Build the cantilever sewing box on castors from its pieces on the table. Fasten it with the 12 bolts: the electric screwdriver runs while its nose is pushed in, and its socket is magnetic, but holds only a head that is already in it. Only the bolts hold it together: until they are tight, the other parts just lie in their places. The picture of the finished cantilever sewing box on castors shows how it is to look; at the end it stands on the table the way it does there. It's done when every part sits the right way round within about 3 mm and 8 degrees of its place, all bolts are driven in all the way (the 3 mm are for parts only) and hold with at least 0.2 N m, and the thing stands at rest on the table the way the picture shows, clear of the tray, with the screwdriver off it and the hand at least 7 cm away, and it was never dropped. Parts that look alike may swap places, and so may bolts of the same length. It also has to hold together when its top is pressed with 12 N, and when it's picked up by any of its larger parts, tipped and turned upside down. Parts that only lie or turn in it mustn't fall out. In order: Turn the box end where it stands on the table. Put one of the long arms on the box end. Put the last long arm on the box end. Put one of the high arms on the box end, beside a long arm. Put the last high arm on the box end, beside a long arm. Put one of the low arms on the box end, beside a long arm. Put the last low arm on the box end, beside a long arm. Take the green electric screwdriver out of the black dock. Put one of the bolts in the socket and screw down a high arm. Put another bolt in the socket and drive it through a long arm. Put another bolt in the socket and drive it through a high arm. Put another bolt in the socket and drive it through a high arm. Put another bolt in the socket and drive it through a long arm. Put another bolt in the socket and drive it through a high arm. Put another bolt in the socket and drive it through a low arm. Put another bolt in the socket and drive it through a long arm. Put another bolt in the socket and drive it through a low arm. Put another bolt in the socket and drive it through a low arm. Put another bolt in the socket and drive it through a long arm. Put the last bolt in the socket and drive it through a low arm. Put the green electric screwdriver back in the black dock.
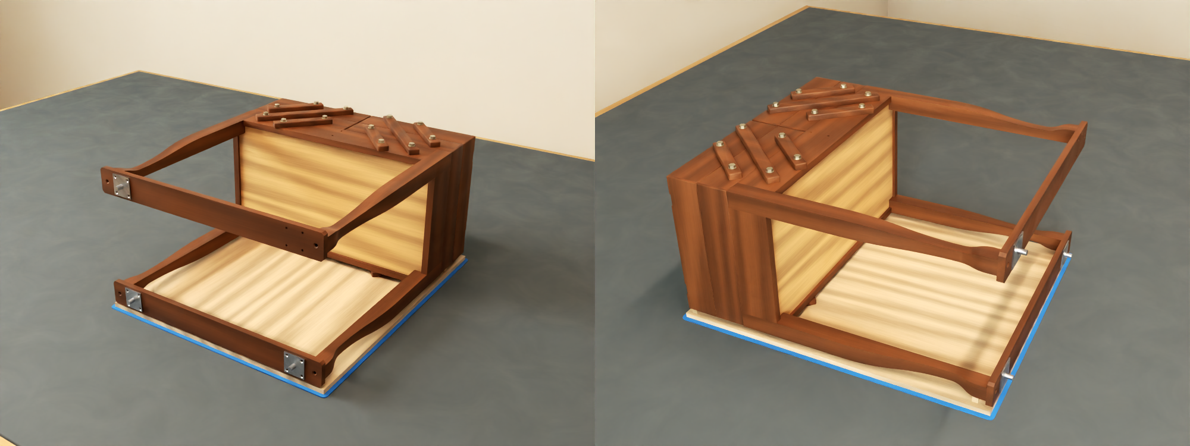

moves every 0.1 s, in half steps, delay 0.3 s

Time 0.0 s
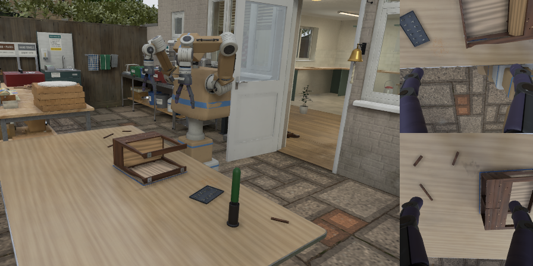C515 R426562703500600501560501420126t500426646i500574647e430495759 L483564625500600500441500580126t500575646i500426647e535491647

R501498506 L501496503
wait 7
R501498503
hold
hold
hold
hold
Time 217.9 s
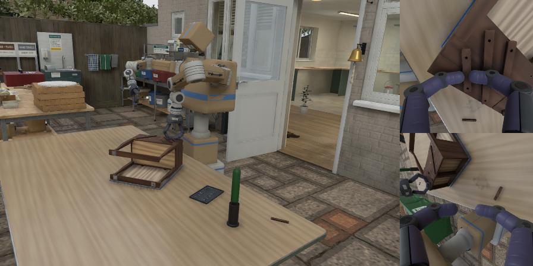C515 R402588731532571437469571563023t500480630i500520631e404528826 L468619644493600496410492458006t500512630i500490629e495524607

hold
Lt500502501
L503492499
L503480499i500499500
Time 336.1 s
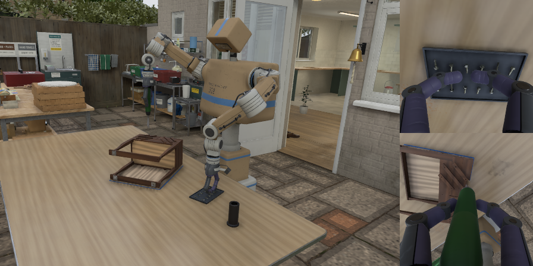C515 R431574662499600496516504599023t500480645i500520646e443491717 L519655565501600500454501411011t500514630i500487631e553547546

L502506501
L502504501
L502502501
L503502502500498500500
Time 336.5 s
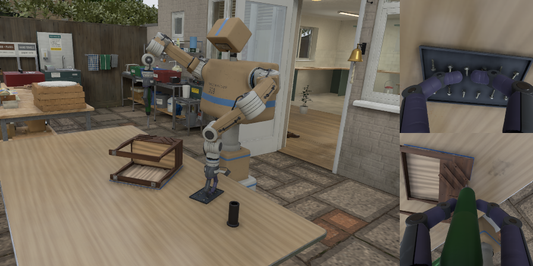C515 R431574662499600496516504599023t500480645i500520646e443491717 L518658565500600500457500410011t500514630i500487631e553549547

hold
hold
hold
hold
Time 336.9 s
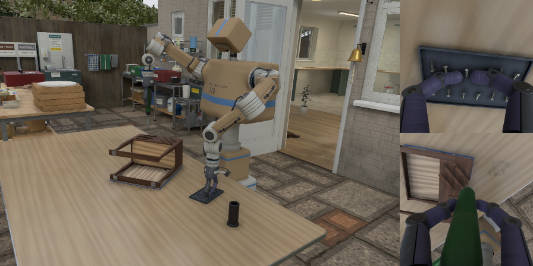C515 R431574662499600496516504599023t500480645i500520646e443491717 L518658565500600500457500410010t500514629i500487630e553549547

Lt500500501
hold
L502500501i500499501
Lt500498501i500502501
Lt500499499i500502499
L504502501t500497498i500506497
Lt500497498
L504502501
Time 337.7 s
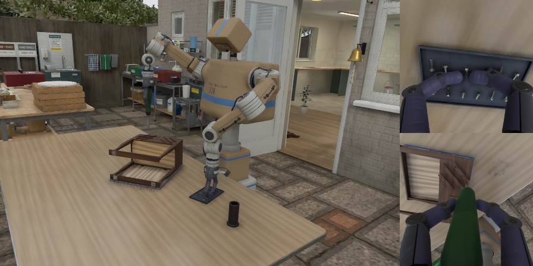C515 R431574662499600496516504599023t500480645i500520646e443491717 L518658565500600500457500410007t500512630i500488630e553549547

Lt500498500i500502499
Li500502500
L502498501
Lt500499500i500502500
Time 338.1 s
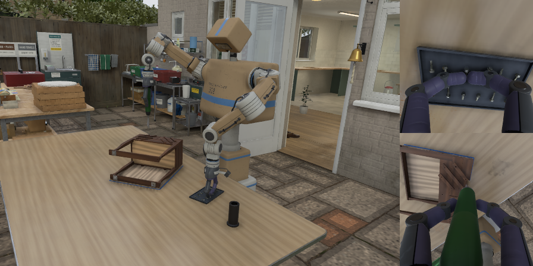C515 R431574662499600496516504599023t500480645i500520646e443491717 L519659565500600500457500410000t500509627i500493627e553550547

Li500502500
L502498501t500498501
Lt500498500i500503499
hold
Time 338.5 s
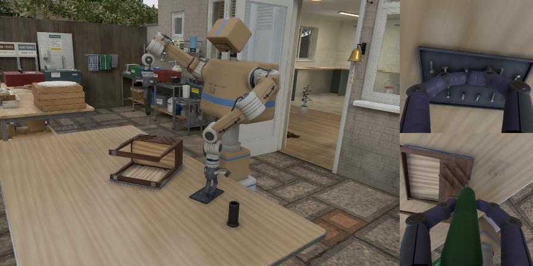C515 R431574662499600496517504599023t500480645i500520646e443491717 L519659565500600500457501410000t500508628i500493628e553550547

hold
Li500504499
Li500503499
Lt500499500i500501500
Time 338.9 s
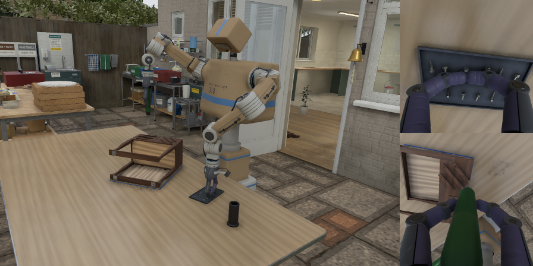C515 R431574662499600496516504599023t500480645i500520646e443491717 L518658565500600500457500410000t500508628i500493628e553550547

Lt500501500i500499500
Lt500502500i500498500
hold
hold
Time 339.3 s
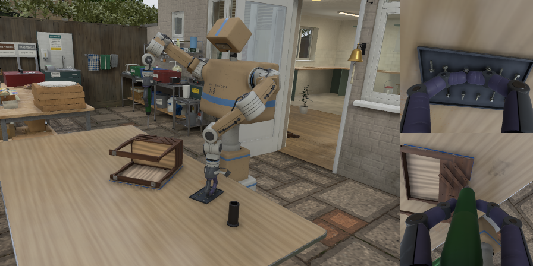C515 R431574662499600496516504599023t500480645i500520646e443491717 L518658565500600500457500410000t500508628i500493629e553550547

hold
L502500501
hold
L502502501t500500501
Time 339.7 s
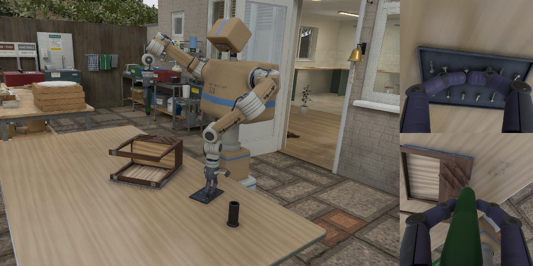C515 R431574662499600496516504599023t500480645i500520646e443491717 L518659565500600500457500410000t500509628i500492628e553550547

L502504501t500499503i500500503
Lt500497503i500502503
L503506502
Lt500502502i500498502
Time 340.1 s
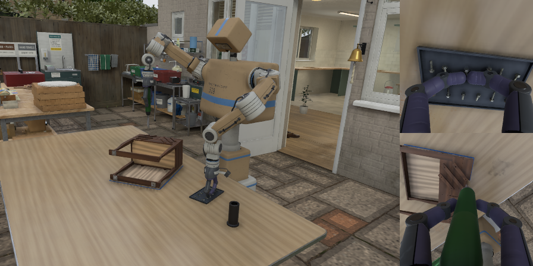C515 R431574662499600496517504599023t500480645i500520646e443491717 L518659565500600500457500410000t500508628i500492628e553550547

Lt500501500i500501499
L503506502t500499499i500503498
L503504502t500499500i500503499
L503500502i500504499
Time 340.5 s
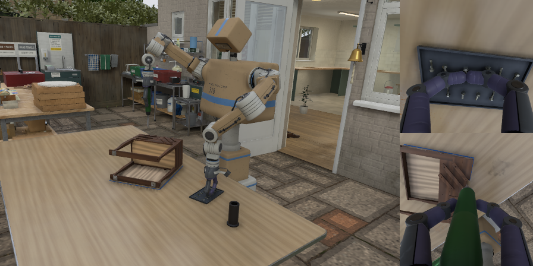C515 R431574662499600496516504599023t500480645i500520646e443491717 L518658565500600500457500410000t500507629i500493629e553550547

L503498502
Ri500462480 L503496502t500498500
L503492502
L502490501
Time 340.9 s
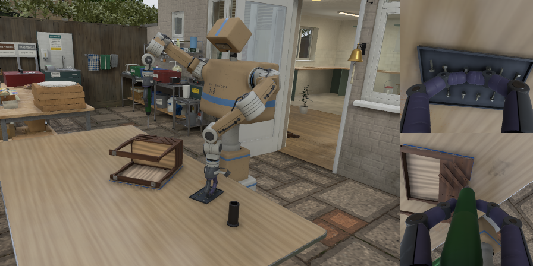C515 R431574662499600496516504599023t500480645i500520646e443491717 L518658565500600500457500410000t500508628i500493629e553550547

L500488500t500497499i500504498
hold
L502494501
Li500505498
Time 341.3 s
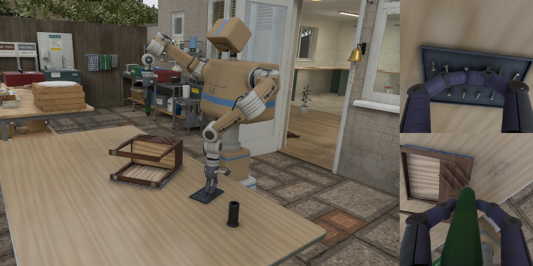C515 R431574662499600496517504599023t500480645i500520646e443491717 L518657565500600500457500410000t500507629i500493629e553549547

hold
hold
Li500505497
L502494501t500494496i500510494
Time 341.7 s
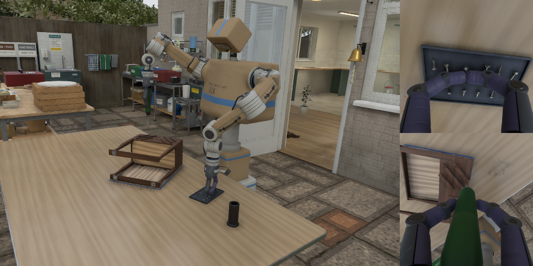C515 R431574662499600496517504599023t500480645i500520646e443491717 L519657565500600500457500410000t500507629i500493630e553549546

L503490499t500491494i500514490
L503486499t500490493i500515489
L502484501t500489493i500516489
L501484503
L502486501
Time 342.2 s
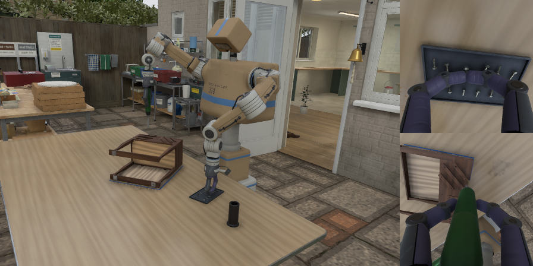C515 R431574662499600496516504599023t500480645i500520646e443491717 L519656565500600500457500410000t500507629i500493630e554548546

L503490499t500490493
Li500517488
hold
hold
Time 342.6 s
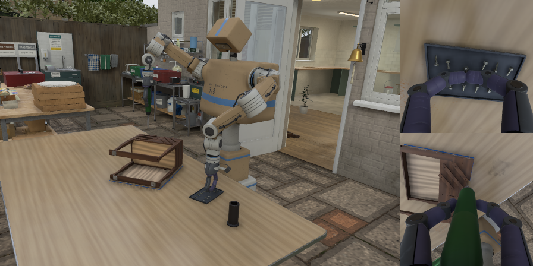C515 R431574662499600496516504599023t500480645i500520646e443491717 L519653565500600500457500410000t500506629i500493630e554546545

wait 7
R507496500499498502500 L502492501500498500500
R519496493496494502500 L502480501502494501500
R534498484491486503500 L501472503505486503500
R551500474487478506500 L499472504508470505500
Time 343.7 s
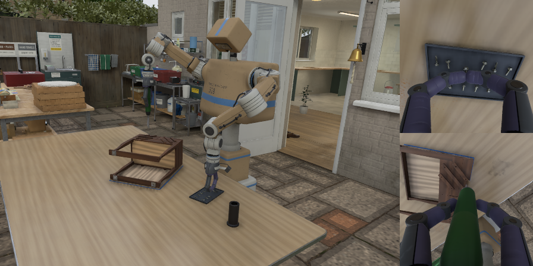C515 R431574662499600496516504599023t500480645i500520646e443491717 L519653565500600500457501410000t500506629i500493630e554546545

R564504465483474508500 L497476508513454506500
R573504462482470510500 L491480513517446507500
R573504464480468508500 L487484516518444505500
R569506468480468508500 L485484516519444503500
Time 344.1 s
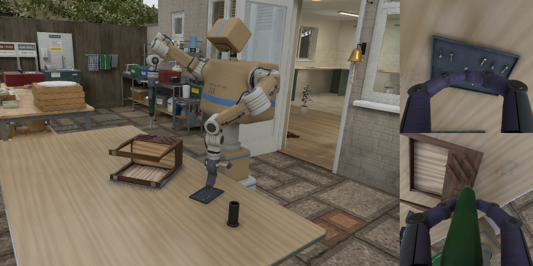C515 R440575656496599487502513599023t500480645i500520646e442492719 L518648566496600506476505403000t500506629i500493630e559544543

R560506475481470507500 L485484516522446503500e518502495
R553506477481470507500 L485484516523446501500
R546506480480470508500 L486482515522446500500
R545506482480468508500e494510498 L486482517523446498500
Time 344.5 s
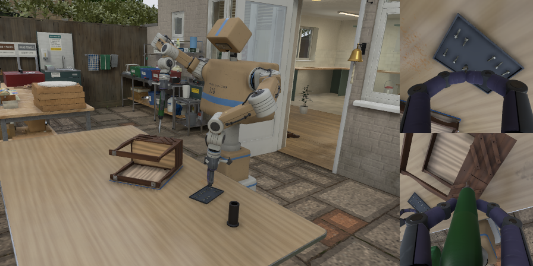C515 R453576649494596474481524595023t500480645i500520646e442492718 L515645569490598515511516402000t500506629i500493630e563545542

R544506484480470508500 L486484517525448498500
R544508484480470508500 L486484517527448496500
R543510482480470508500i500461479 L487484516528448494500
R541510481481468507500 L486484517527448491500
